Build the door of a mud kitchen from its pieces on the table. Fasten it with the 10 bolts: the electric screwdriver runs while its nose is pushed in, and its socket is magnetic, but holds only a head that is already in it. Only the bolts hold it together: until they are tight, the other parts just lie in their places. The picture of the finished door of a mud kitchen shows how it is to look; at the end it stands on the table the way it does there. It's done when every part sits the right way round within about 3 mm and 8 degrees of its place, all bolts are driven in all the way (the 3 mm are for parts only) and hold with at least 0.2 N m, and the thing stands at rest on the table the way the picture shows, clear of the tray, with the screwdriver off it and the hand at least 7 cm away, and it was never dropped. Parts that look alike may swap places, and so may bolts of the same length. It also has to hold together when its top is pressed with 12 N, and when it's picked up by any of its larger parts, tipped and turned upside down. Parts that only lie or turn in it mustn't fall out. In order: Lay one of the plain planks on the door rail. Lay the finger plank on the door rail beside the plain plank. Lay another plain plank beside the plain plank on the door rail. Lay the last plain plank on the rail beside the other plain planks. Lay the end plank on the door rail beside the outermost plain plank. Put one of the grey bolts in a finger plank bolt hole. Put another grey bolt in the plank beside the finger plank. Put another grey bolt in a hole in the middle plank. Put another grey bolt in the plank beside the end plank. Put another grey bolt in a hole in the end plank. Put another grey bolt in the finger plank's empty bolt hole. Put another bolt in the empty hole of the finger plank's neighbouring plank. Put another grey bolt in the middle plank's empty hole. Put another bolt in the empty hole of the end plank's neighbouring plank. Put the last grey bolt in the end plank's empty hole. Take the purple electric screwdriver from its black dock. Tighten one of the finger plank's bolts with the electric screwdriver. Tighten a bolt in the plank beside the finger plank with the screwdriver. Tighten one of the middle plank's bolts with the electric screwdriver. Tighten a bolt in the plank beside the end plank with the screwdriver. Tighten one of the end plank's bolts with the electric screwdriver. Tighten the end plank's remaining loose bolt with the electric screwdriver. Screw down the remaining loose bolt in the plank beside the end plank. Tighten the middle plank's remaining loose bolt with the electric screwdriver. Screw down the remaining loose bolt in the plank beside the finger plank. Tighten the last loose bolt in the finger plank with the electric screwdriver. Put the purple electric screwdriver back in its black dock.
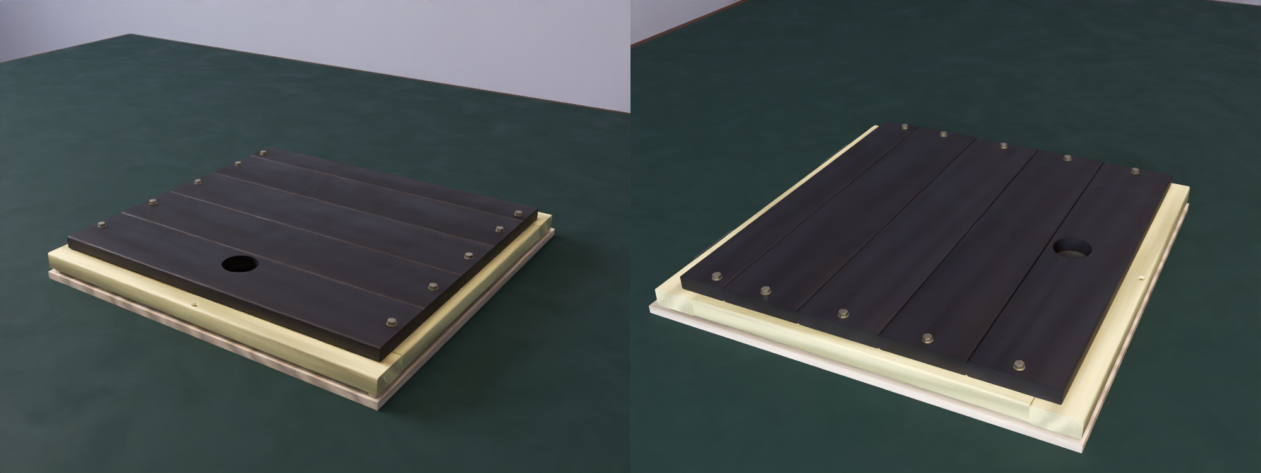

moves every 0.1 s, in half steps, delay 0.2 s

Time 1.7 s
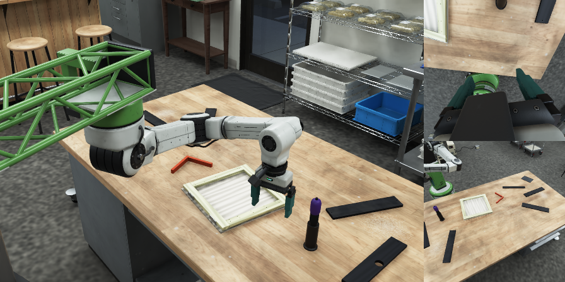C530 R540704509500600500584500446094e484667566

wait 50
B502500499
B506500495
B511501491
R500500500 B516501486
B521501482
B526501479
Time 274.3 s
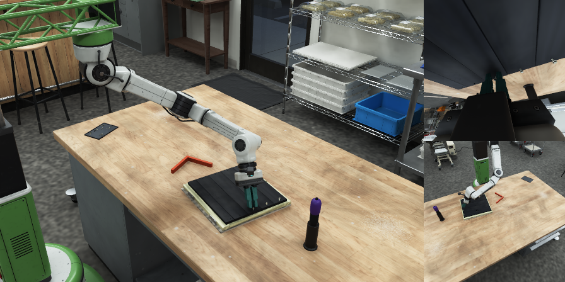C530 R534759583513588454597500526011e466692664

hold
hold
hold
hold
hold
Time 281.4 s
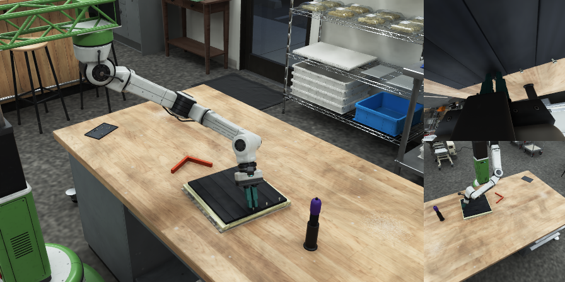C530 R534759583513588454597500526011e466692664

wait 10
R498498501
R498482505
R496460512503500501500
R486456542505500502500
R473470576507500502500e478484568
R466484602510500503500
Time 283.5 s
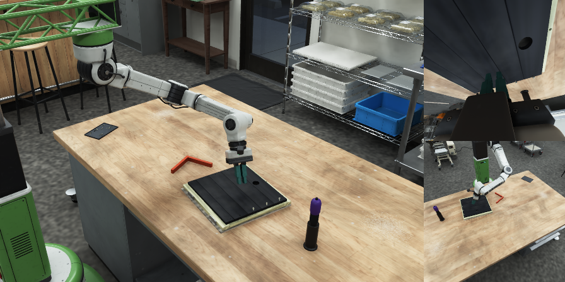C530 R523750615511592463596499527011e454688690

R458498605510498505500
R458500605510498505500e444484557
R456500606510496505500
R454500605510496505500e440480552
R448500602512494504500
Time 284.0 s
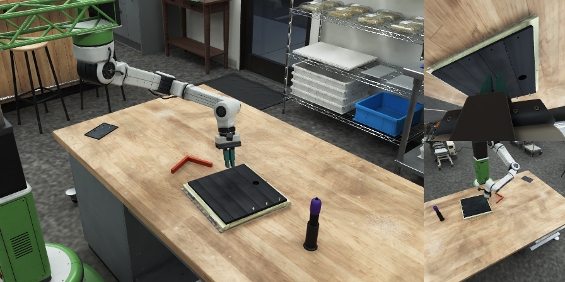C530 R513749640508595471596500528011e443685703

R446498601512494504500
R443498598510492505500e432480542
R444498596510490505500
R439500595510490505500e432478534
R436502598510490505500
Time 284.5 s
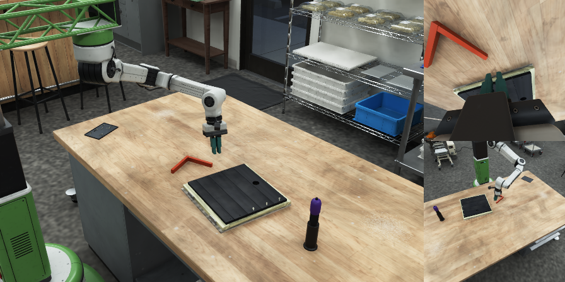C530 R499749667507598481594500534011e425680716

R432502598511488507500e425476528
R431500596511484507500
R430498592511482507500e426476519
R426498589509482507500
R422496584509480507500e426476513
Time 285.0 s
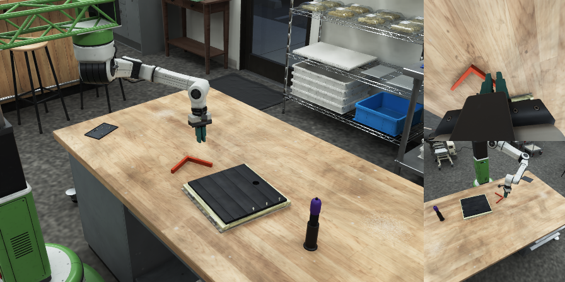C530 R480750695504600492588501547011e401674724

R417498580509478507500
R413498577509476507500e425476504
R412498573510476509500
R411498569510474509500
R409496564507472508500e429478492
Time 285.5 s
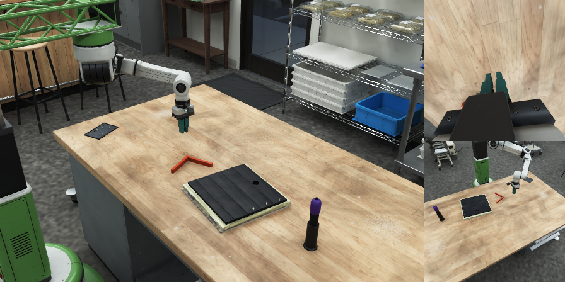C530 R460749714499600500578501562011e384669726

R406496563507470508500
R403498562508470510500
R402502558508468510500e436482483
R401504554506470511500
R398504553506470511500
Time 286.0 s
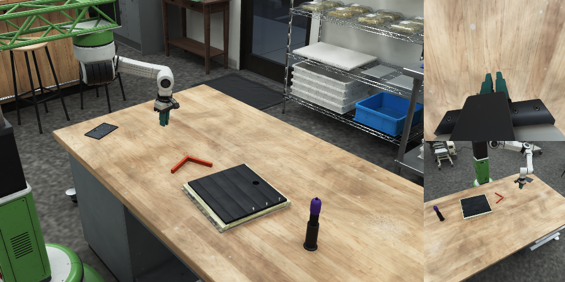C530 R432749733489599506556501583011e361663723

R397506551506470511500e445486478
R394506548506470511500
R392508542504472511500
R393508540502472510500e455492476
R395506539502472510500
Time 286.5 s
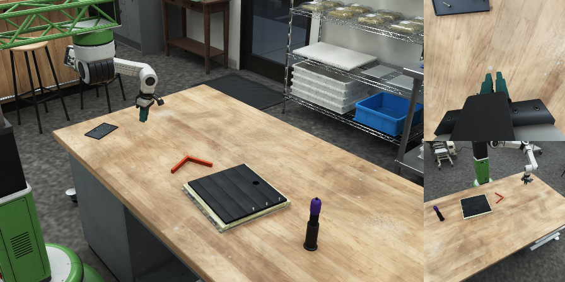C530 R405751746478597506532501595011e346660716

R396506536503472509500
R393508533504472511500e469494480
R392510532502472512500
R390510532502472510500
R392512532502472510500e482504485
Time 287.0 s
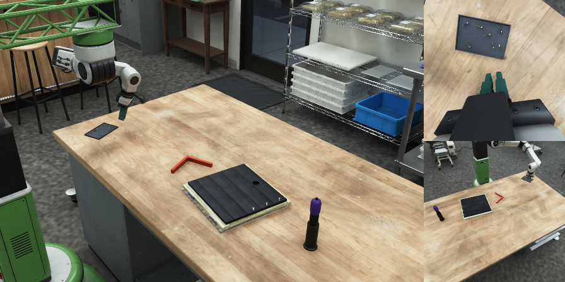C530 R376753755468595501506501600011e337658710

R399512531502474510500
R414512526502478510500
R429508520501482508500
R450504514500488504500
R469502509501492504500
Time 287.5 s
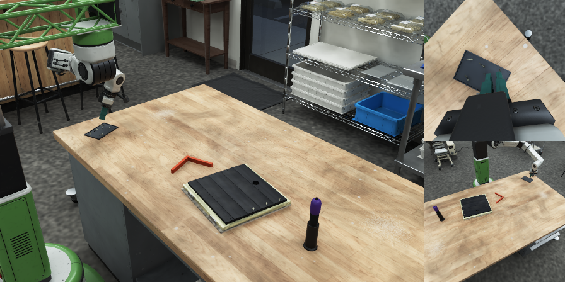C530 R353756762461592494485500599011e334660708

R486500503
R496500501
R498498501500500500500
hold
hold
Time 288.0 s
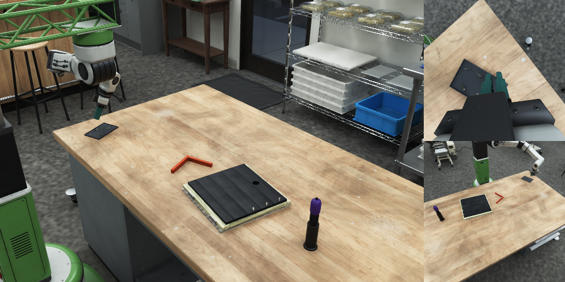C530 R347756764460591492480500598011e334661707

hold
hold
hold
hold
hold
hold
hold
hold
hold
hold
hold
hold
hold
hold
hold
hold
hold
R500500500
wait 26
R502500499499500503500
R504504500497500510500
R509508501496500518500
R513512501495500527500e558506540
R513514501494502534500
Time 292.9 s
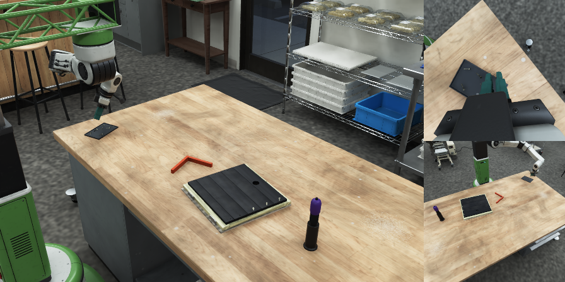C530 R348757764454588491480500598011e338662710

R514514503494502536500
R513514501494502534500
R513514501493502533500
R511510502494502530500
R511508502496500525500
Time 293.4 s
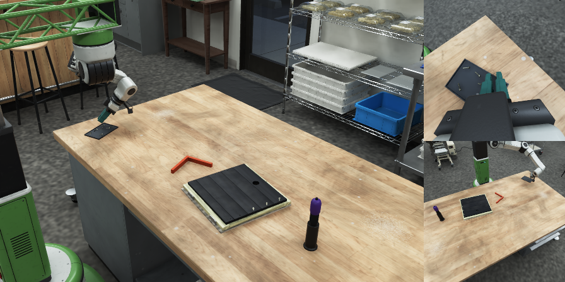C530 R351761764431571487482500598011e353666718

R507506502498500518500
R506510500498500511500
R504512500
R504514499
R502510499
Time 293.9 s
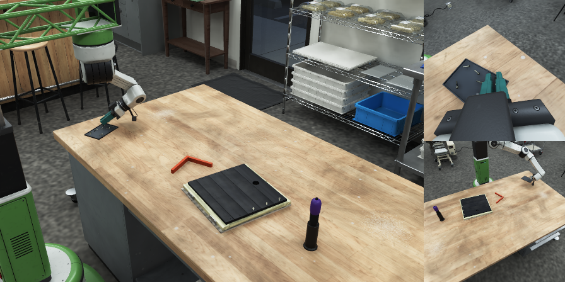C530 R354764765420558485482500598011e368673721

hold
hold
R500500500500500500489
hold
hold
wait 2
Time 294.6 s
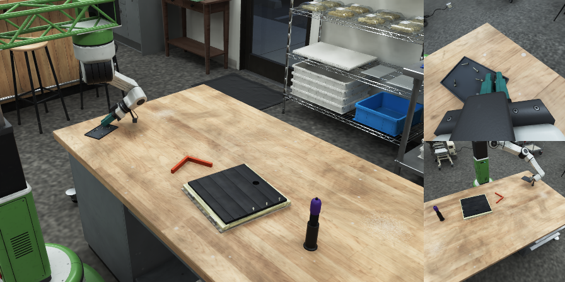C530 R354766765420558485482500598011e370676721

hold
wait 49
R500488500
R502464499
R514448493500504494500e465448509
R540448476498512484500
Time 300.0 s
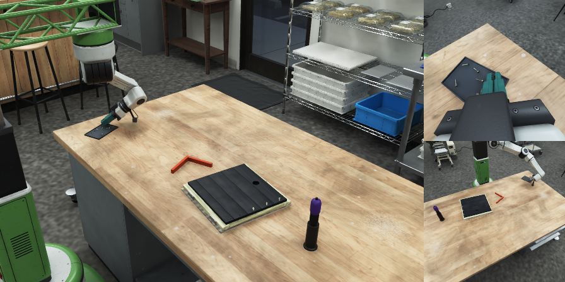C530 R354762765420558486482500598006e368673722

R564460461497518475500
R580476451498520471500
R587488446497520469500e465472492
R589492446496520467500
R591492445496522467500
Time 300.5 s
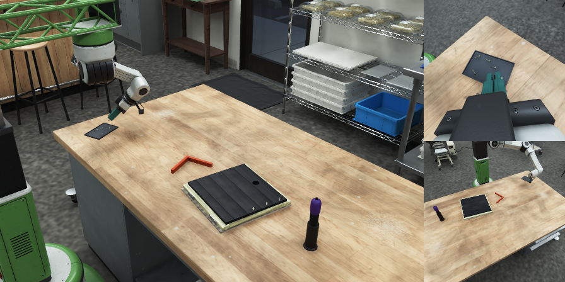C530 R369754756431572495496503600006e357662721

R592490444496522467500e478492491
R592490442494522466500
R589490441492522467500e484500491
R588494439492522467500
R590494439492522467500e492512495
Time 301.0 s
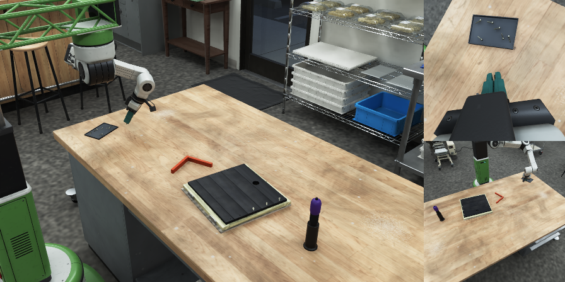C530 R395751740458590504520505598006e349658718

R588494439490520467500
R586494438488520468500
R585494436486522469500e502524493
R584496433486522469500
R582496433484522470500
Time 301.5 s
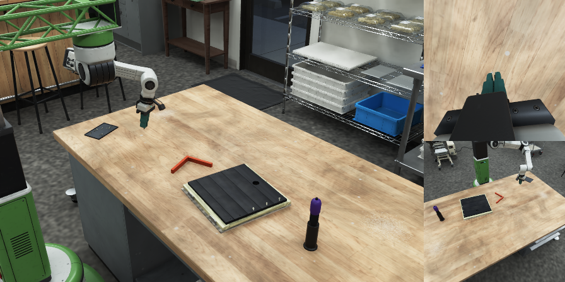C530 R416750725483599502538505592006e348662717

R579496432483522472500e511534494
R579496430483522472500
R577498426483522472500e518540496
R577498425481524473500
R578496422482524475500
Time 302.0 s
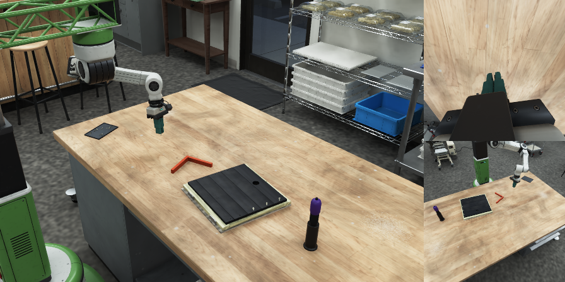C530 R437749707509599488557505582006e351671715

R578498418483526477500e542544499
R579500413484526480500
R578500411486526484500
R577498409488526485500e576538504
R575498408491526488500
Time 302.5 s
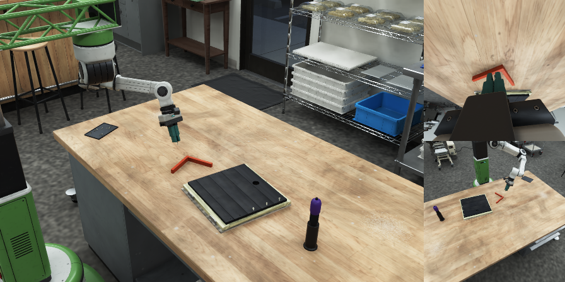C530 R458748685523592469576503565006e361683715

R568498408493528492500
R566500407496528495500
R564502408497526497500e608518498
R563502406499526498500
R561500405499526498500
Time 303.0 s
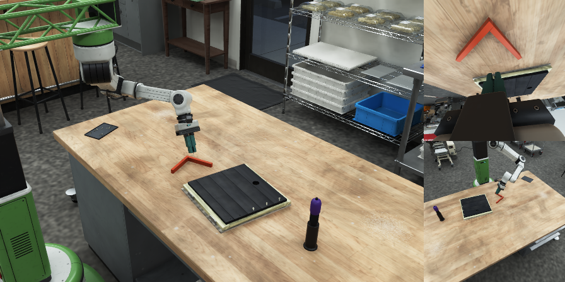C530 R477748661520588457590501544006e385692716

R560498403499526498500e617508476
R561498405500526500500
R559498406500526500500
R556500403499526498500e610500451
R552500404499526498500
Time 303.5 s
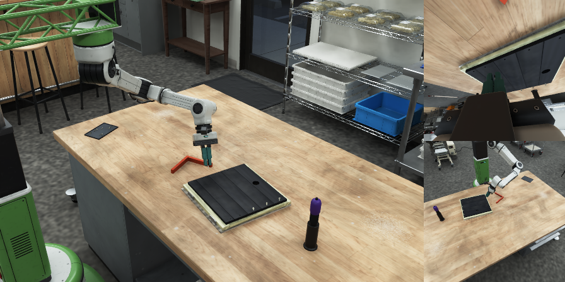C530 R495748633508588453598501519006e422695708

R552502404501526497500
R549502403499526498500e598490431
R549498403500526500500
R549498403500526500500
R547502402499526498500
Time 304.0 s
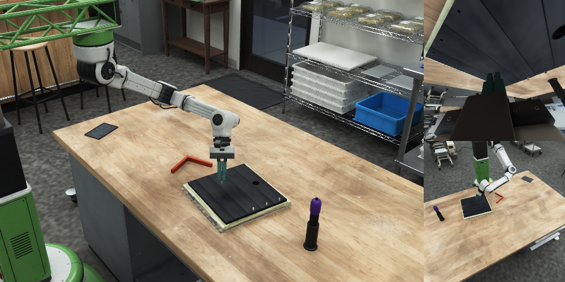C530 R507749610498588452600501496006e444693695

R545502404499526498500
R547504408499524498500e568476402
R542508418499522498500
R532516437501516497500
R521524458501510497500
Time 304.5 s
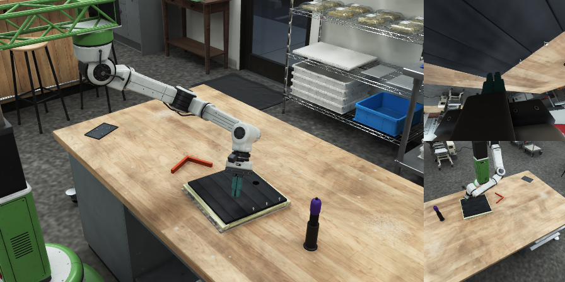C530 R519750584486588454596501473006e466689670

R513524482
R503518497
R500508500
hold
hold
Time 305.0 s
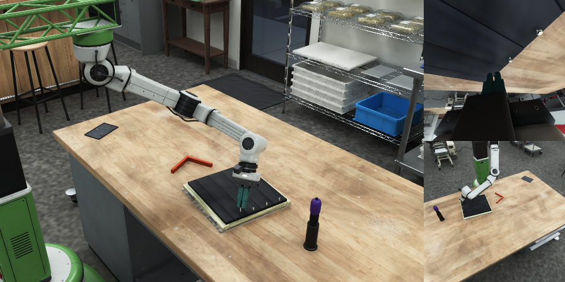C530 R523755577484588455594500467006e471688656

R501500502
hold
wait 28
R499500496
R497502493
R499504492
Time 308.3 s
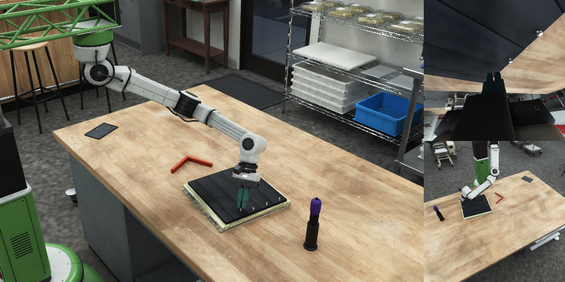C530 R523755577484588455594500467006e471689656

R500506494
R498508494
R499508496
R499506498
R500506500
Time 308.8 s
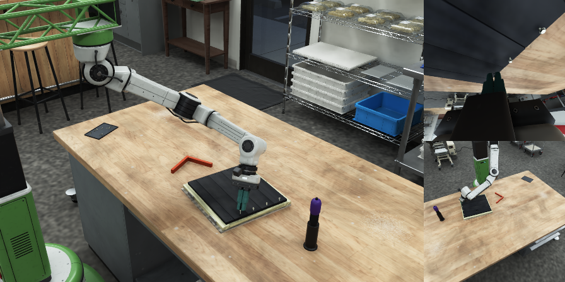C530 R522757575484588455594500467006e471689655

R498506501
R498506501
hold
R500500500
hold
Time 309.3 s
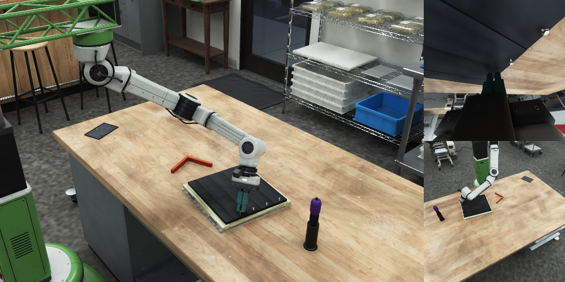C530 R522758575484588454594500467006e470690654

hold
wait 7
R498502501
R496502501
R496502500
R499502498
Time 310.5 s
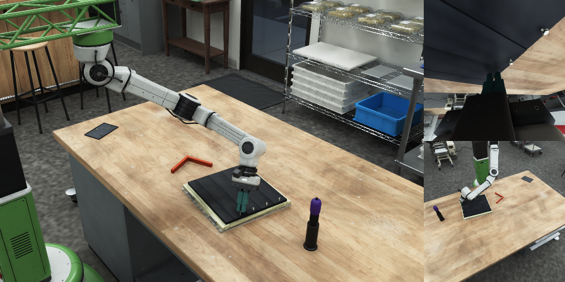C530 R522758575484588455594500467006e470690655

hold
R502500499
hold
R502498499
R503498501
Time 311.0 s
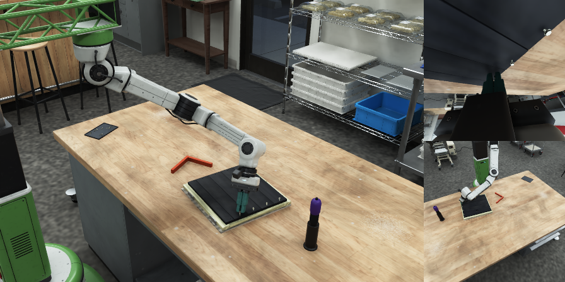C530 R522758575484588455594500467006e470690654

hold
R501500502
R499500503
hold
hold
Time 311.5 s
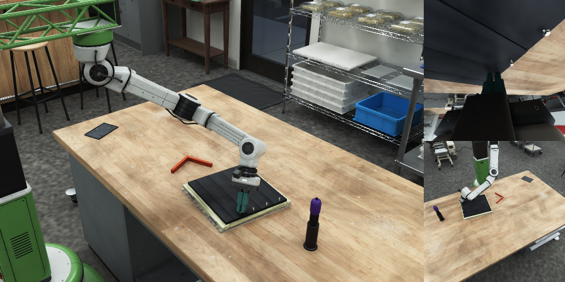C530 R522758575484588455594500467006e470690654

R498500501
hold
R500500500
hold
R502498499
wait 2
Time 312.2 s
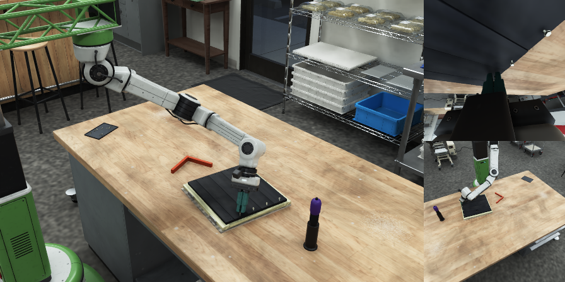C530 R522758575484588455594500467006e470690654

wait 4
R501500502
R500502500
R500504500
hold
R500500500500502500514
R500500500500502500505
R500500500500500500500
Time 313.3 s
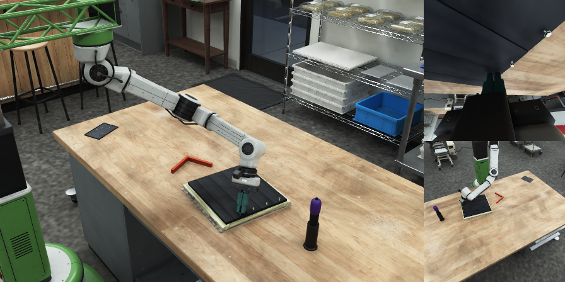C530 R522759575484588455594500467006e470690654

hold
hold
hold
hold
hold
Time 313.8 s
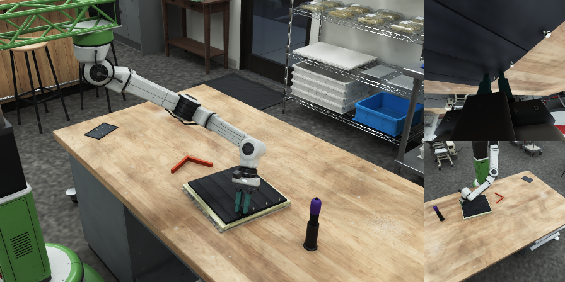C530 R522759575484588455594500466020e470690654

hold
hold
R500498500
hold
hold
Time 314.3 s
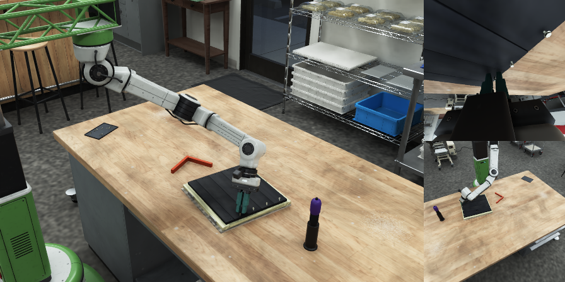C530 R522759575484588455594500466011e470690654

hold
hold
hold
hold
hold
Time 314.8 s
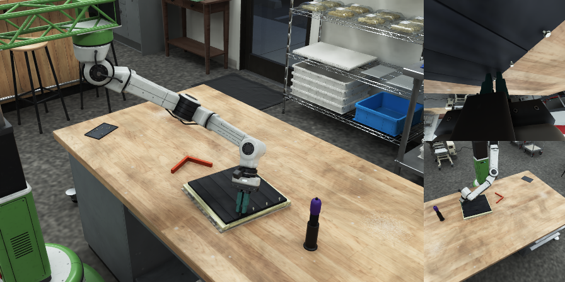C530 R522759575484588455594500466011e470690654

hold
hold
hold
hold
hold
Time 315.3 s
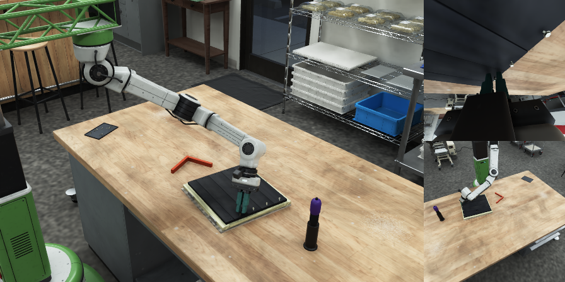C530 R522759575484588455594500466011e470690654

hold
hold
hold
hold
hold
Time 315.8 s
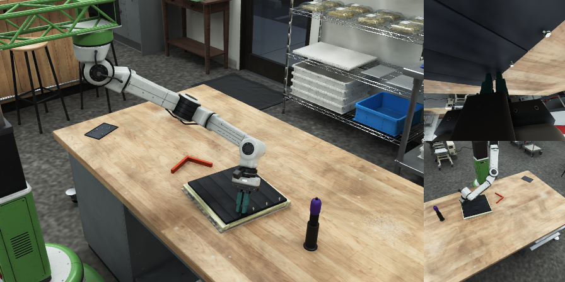C530 R522759575484588455594500466011e470690654

hold
hold
hold
hold
hold
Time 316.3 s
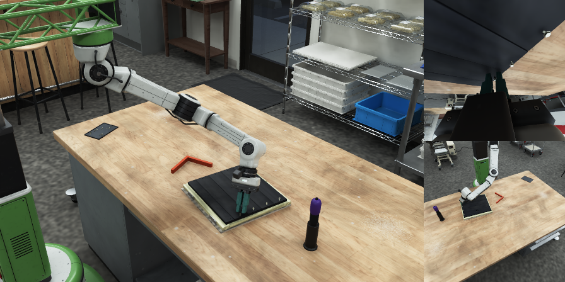C530 R522759575484588455594500466011e470690654

hold
hold
hold
hold
hold
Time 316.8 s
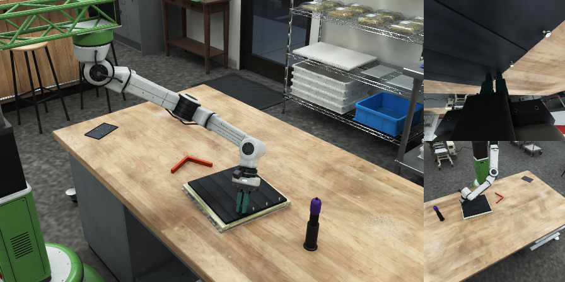C530 R522759575484588455594500466011e470690654

hold
hold
hold
hold
hold
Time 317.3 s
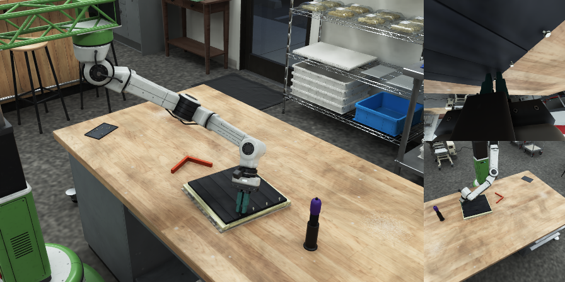C530 R522759575484588455594500466011e470690654

hold
hold
hold
hold
hold
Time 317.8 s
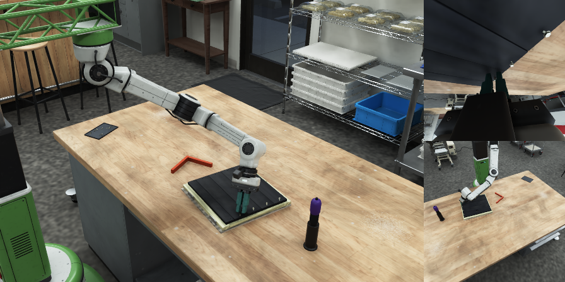C530 R522759575484588455594500466011e470690654

hold
hold
hold
hold
hold
